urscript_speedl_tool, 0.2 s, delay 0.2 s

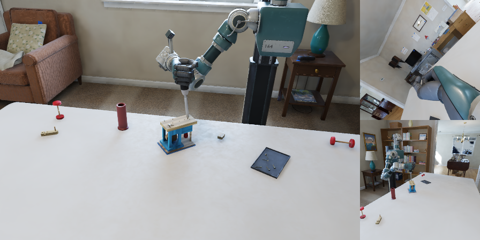R 75 350 912, 87 -2 -48, -48 1 -88, 0, tips 36 65 101, 20 41 65, 5 39 66, -9 33 65, -23 33 65. Base. Camera 662, 1 51 86, 100 -1 0

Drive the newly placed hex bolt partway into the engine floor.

speedl(in_tool([0.000, 0.000, 0.000, 0.00, 0.00, 0.00]), a=5)
rq_move(255)
set_thumb([0.000, 0.000, 0.000])
set_index([0.000, 0.000, 0.000])
set_middle([0.000, 0.000, 0.000])
set_ring([0.000, 0.000, 0.000])
set_little([0.000, 0.000, 0.000])
set_base([0.000, 0.000, 0.00])
